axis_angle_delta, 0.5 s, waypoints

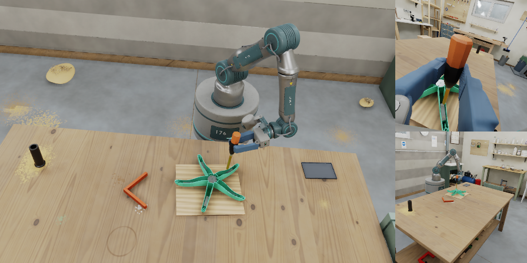R 448 11 199, 34 -93 -15, -94 -34 -4, 31. Base. Camera 1503 -129 1283, -71 -1 -70, -6 100 6

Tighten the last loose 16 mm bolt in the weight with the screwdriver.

position: 1.5 -1.5 -0.2; rotation: 0.77 0.64 -0.01 4.8; gripper: 2.2
base: 0.0 0.0 0.0
